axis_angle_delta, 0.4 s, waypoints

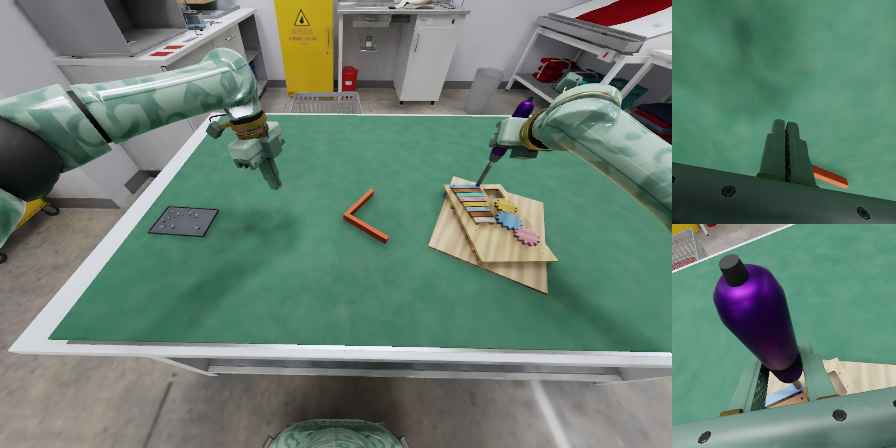R 712 -403 169, 76 -18 -62, -23 -97 1, 31. L 628 144 116, -7 -16 -99, 91 -41 0, 2. Base. Head 0 50. Camera 214 0 454, 65 0 -76, 0 -100 0

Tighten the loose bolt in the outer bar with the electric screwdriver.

right position: 0.1 -0.2 2.1; rotation: -0.02 0.35 0.94 0.9; gripper: 0.0
left position: 0.0 0.0 0.0; gripper: 0.0
base: 0.0 0.0 0.0
